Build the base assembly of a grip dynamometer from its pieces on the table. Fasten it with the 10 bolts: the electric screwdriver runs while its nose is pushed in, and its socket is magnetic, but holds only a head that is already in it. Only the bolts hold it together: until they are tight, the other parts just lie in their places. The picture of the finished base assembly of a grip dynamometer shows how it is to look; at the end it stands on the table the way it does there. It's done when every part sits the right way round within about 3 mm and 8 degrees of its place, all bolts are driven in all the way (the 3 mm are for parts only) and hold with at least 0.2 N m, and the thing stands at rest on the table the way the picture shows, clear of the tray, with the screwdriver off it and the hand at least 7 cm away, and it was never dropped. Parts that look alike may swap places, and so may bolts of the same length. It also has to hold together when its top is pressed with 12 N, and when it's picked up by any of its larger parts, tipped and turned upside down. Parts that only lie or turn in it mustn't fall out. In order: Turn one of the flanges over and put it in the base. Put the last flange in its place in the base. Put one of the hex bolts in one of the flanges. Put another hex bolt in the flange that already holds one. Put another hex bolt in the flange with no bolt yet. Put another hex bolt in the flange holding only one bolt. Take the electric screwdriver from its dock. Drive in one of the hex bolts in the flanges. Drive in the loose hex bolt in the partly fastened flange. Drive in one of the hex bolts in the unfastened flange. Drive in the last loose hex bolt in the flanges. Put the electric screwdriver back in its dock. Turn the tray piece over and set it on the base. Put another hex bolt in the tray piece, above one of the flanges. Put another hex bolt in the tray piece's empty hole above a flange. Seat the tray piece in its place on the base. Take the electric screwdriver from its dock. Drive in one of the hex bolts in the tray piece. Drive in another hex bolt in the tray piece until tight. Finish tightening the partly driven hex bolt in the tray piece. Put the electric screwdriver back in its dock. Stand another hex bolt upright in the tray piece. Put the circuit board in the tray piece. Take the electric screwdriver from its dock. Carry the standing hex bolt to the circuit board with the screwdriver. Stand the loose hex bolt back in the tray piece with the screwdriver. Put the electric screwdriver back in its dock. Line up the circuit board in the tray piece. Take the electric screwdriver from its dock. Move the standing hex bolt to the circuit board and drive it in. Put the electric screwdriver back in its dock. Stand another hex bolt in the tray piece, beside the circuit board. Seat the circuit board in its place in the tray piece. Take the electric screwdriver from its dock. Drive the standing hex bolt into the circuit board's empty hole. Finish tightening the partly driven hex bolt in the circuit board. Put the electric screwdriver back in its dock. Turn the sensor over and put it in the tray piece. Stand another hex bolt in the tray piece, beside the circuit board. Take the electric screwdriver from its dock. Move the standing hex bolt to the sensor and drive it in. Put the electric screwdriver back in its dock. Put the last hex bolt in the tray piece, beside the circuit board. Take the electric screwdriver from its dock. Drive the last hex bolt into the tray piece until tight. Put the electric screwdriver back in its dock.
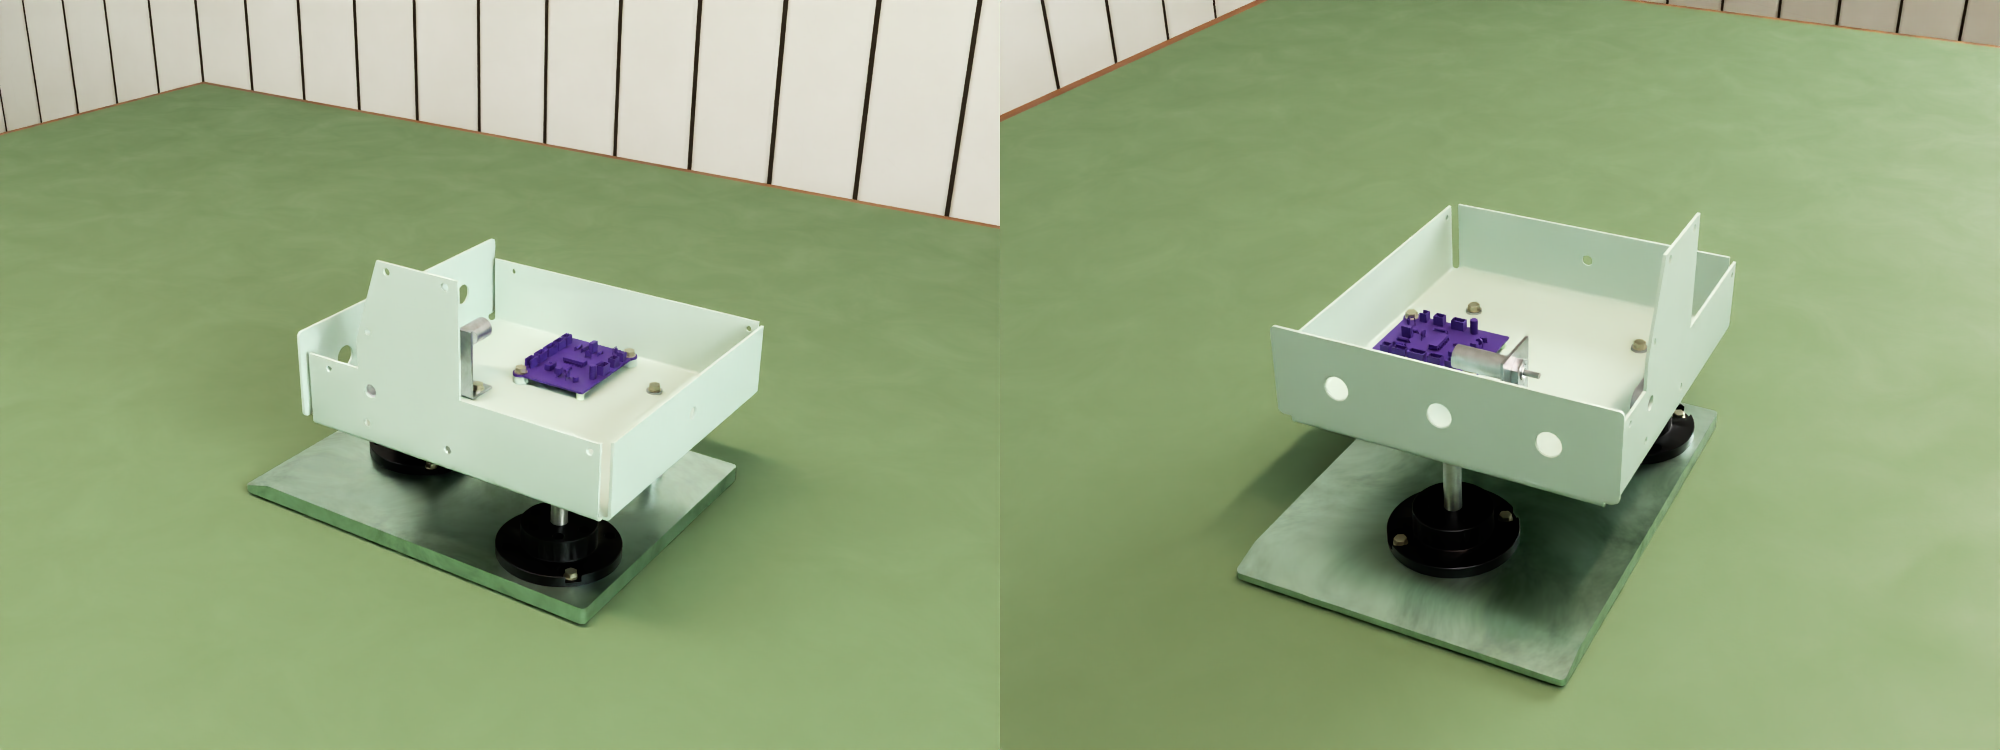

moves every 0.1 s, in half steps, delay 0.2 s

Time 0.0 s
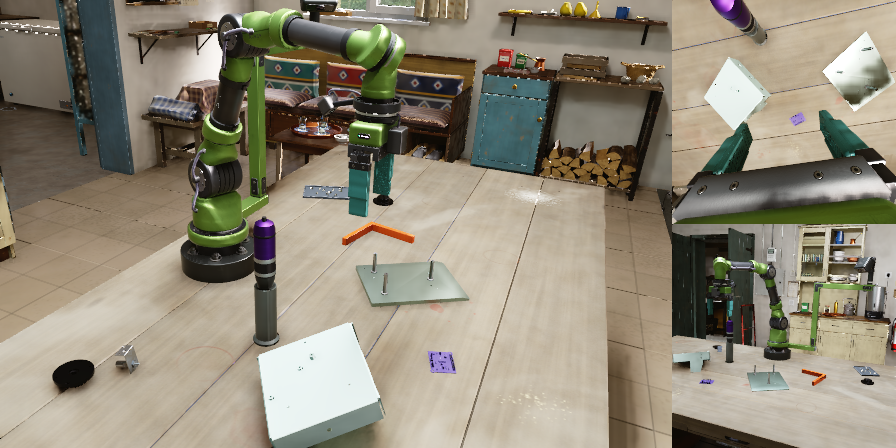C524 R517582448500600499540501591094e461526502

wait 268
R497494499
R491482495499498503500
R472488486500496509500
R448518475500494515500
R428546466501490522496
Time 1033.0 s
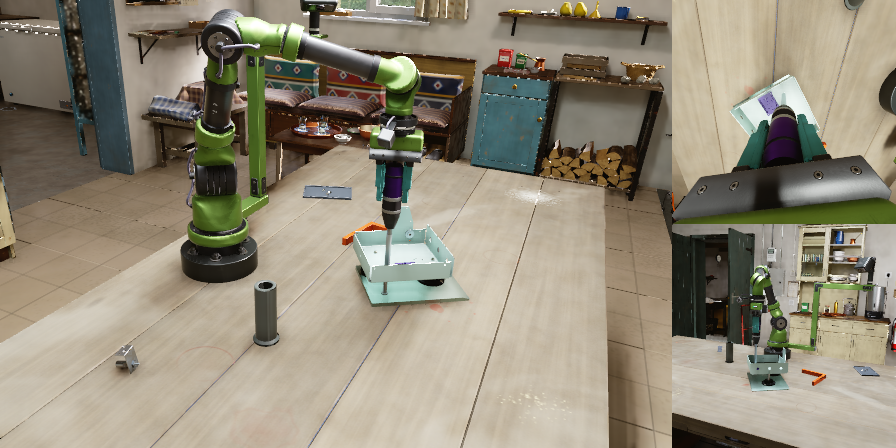C524 R531598493501600501401501514038e454526496

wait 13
R500484500
R500464500
R503456503498516501500
R508466508498538501500
R511480510496552502500
R513492510496560502500
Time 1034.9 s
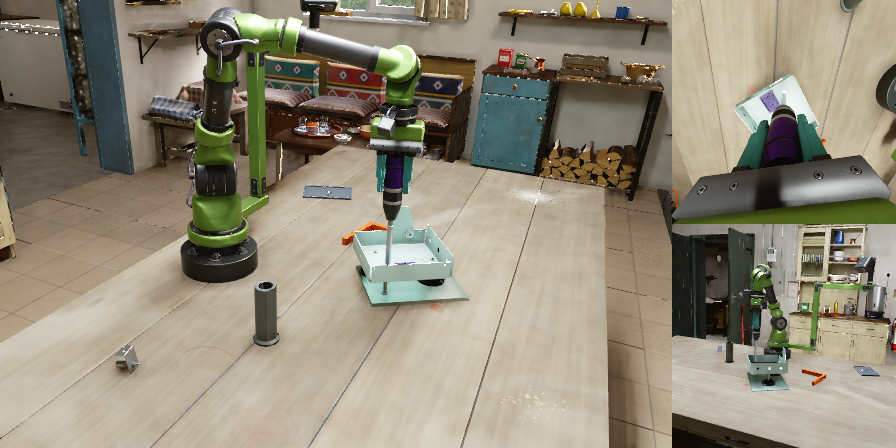C524 R532591493501600500403501523038e454525499

R514496512496562502500
R513496510496562502500
R514496512496562500500
R516496511495562498500
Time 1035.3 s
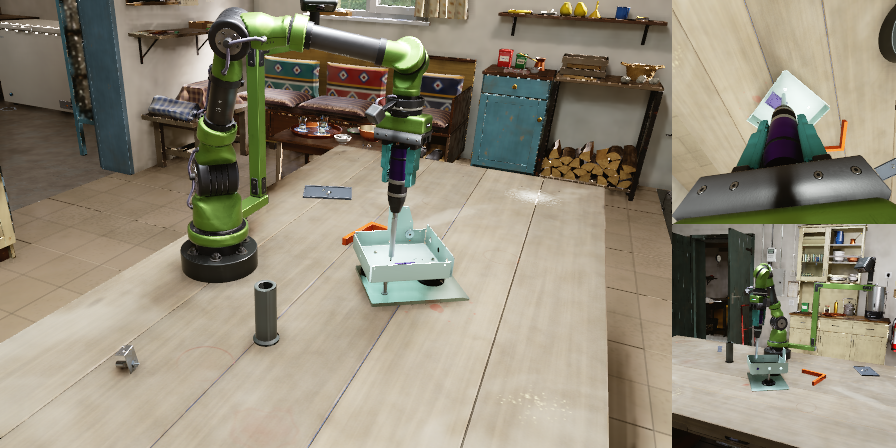C524 R534590496499600497421501562038e458526501

R514496512495562498500
R514496512496564500500e516506497
R513496514496564500500
R514498513495562498500
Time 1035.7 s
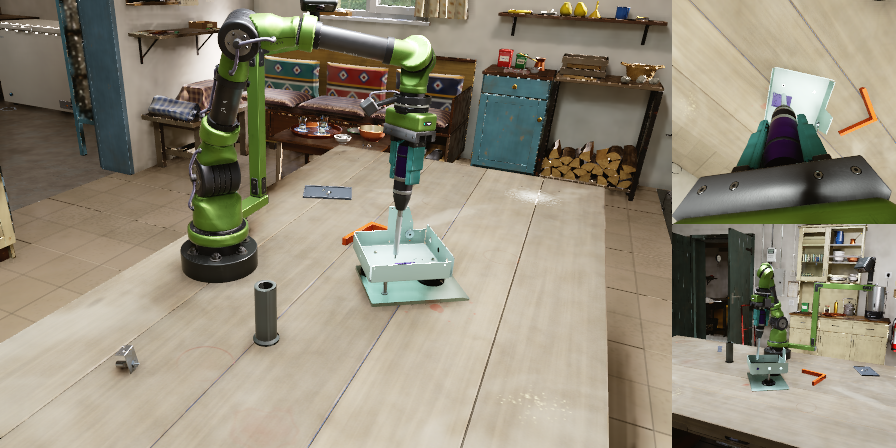C524 R537589498498600494457505590038e461526502

R514496513494562496500
R514496513494564496500
R513496514494564496500
R513498514494562496500
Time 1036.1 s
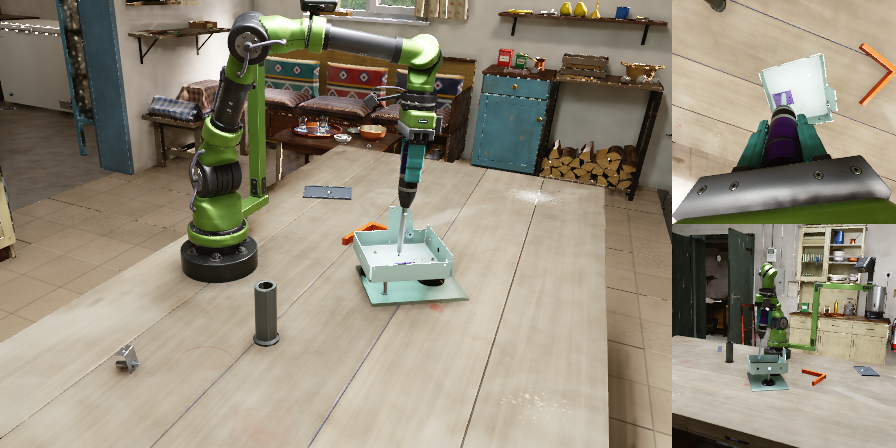C524 R540589501497600491502509600038e465527503

R513498514494562496500
R514496512493562494500
R512496512493562494500
R513496514493562494500
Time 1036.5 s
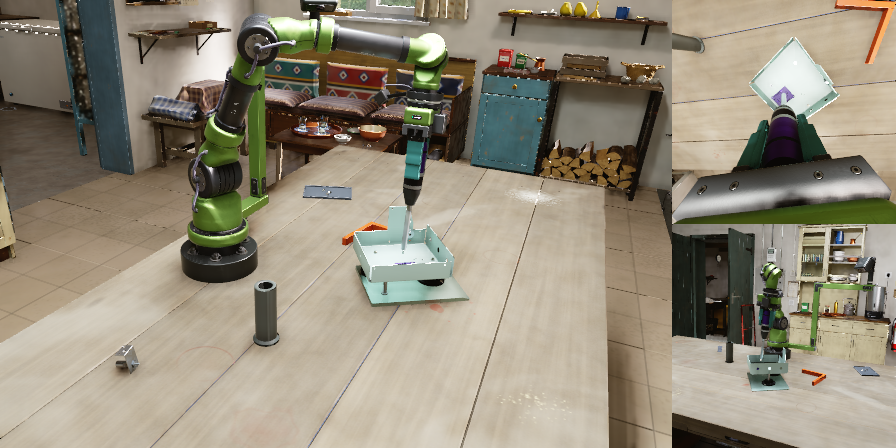C524 R544589504495599488551512585038e469528505

R513498514491562495500e519508503
R513496514491564493500
R513496514492564492500
R513496514492562492500
